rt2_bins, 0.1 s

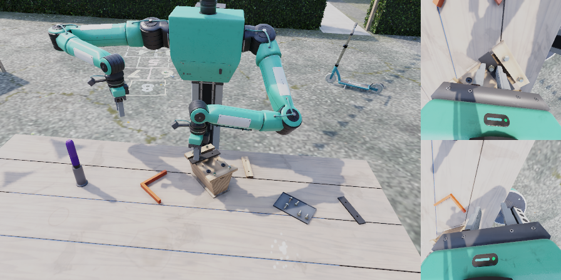R 361 -344 1013, 0 1 -100, -87 -50 0, 46. L 484 4 900, 0 -1 -100, -99 15 0, 25. Base. Camera 1412 95 1659, -81 -4 -59, -7 100 4

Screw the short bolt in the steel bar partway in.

0 128 128 128 128 128 128 148 128 128 128 128 128 128 214 128 128 128
